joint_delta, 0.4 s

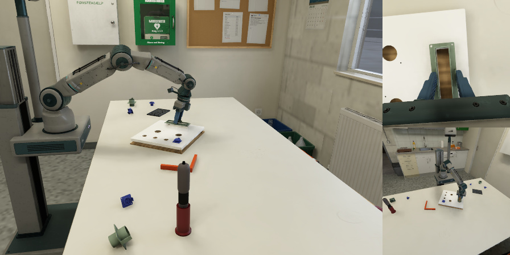R joints 13 55 26 68 -12 73 -138, 656 35 66, -22 14 -97, 54 84 0, 36. Torso joints 431. Base. Camera 452 -1444 569, 18 92 -34, 98 -18 2

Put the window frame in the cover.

R501504499502499494499490
